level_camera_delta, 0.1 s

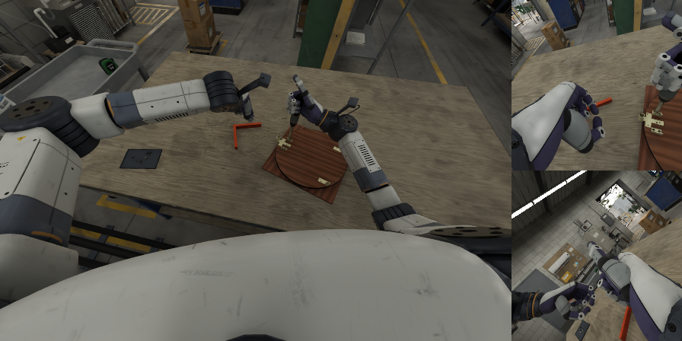R 86 378 474, -98 -10 -17, -15 -17 97, 0, tips 68 94 79, 22 37 67, 6 32 60, -12 29 57, -27 36 68. L -13 430 461, 34 94 4, 13 0 -99, 0, tips 18 -37 106, 19 -57 108, 6 -43 74, -10 -40 66, -21 -39 59. Base. Camera 607, 0 87 50, 100 0 0

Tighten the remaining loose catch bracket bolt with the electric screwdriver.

R496501503500500499500t496502500i500500496m499504497r500502496l500501496 L500500499t500500500i499500500m500500500r500500500l500500501 B500500500
